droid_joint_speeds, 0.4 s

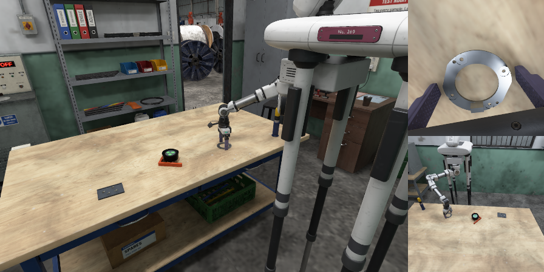R joints 53 90 -115 102 -95 65 -18, 718 -41 13, 0 0 -100, 93 -37 0, 104. Torso joints 684. Base. Camera -299 784 678, 75 -50 -42, -56 -83 -2

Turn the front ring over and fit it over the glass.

[0.01, 0.02, 0.02, 0.02, 0.02, 0.01, 0.00, 0.03, 0.000, 0.000, 0.000, 0.000]
